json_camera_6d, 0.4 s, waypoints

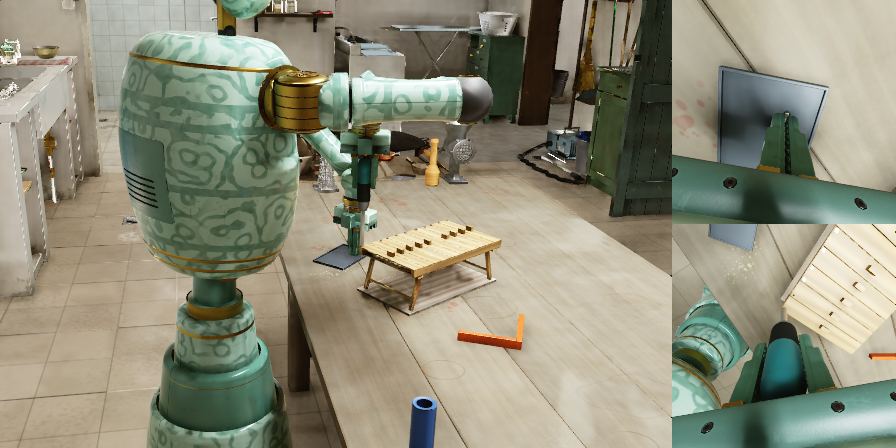R 64 -94 1677, -2 94 34, 100 3 -4, 31. L 48 71 1973, -3 94 34, 82 22 -54, 2. Base. Camera 1507, 2 -94 -34
{"right": {"position": [0.064, -0.094, 1.677], "rotation": [0.050, -0.342, 0.938, 0.999, 0.034, -0.041], "gripper": 0.031}, "left": {"position": [0.048, 0.071, 1.973], "rotation": [0.577, -0.263, 0.773, 0.816, 0.215, -0.536], "gripper": 0.002}, "base": [0.000, 0.000, 0.000]}

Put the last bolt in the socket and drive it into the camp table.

{"right": {"position": [0.064, -0.091, 1.678], "rotation": [0.050, -0.342, 0.938, 0.999, 0.036, -0.040], "gripper": 0.000}, "left": {"position": [0.050, 0.065, 1.969], "rotation": [0.585, -0.260, 0.768, 0.811, 0.218, -0.543], "gripper": 0.000}, "base": [0.000, 0.000, 0.000]}
